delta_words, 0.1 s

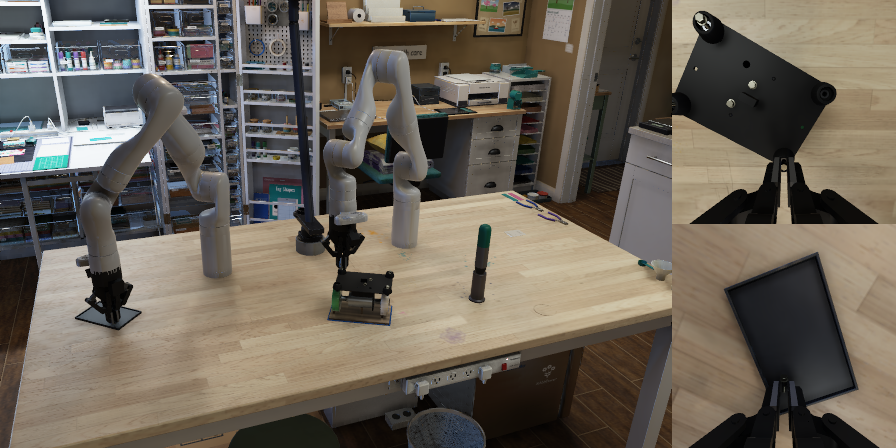R -588 858 1380, 0 100 1, 66 0 75, 8. L 27 751 1505, 1 100 -1, -94 0 -35, 6. Camera 891, 0 39 92, 100 -1 0

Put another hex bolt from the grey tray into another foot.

R left 6 down 1 away 7 tipaway 0 open 1 L up 1 open 15
